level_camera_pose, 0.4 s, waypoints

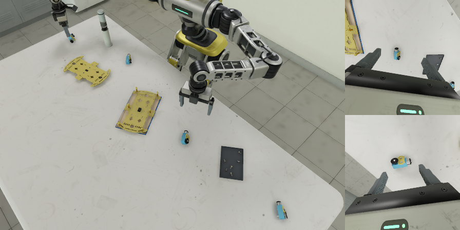R -625 985 1352, 1 100 -1, 33 -2 -94, 85. L 87 900 705, 0 100 0, 92 0 -39, 110. Base. Camera 1822, -1 80 60, 100 1 0
R344746588501600499533498406085 L522725426500600500592500461110 B500500500

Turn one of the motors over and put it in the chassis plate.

R344749588501600499532498405085
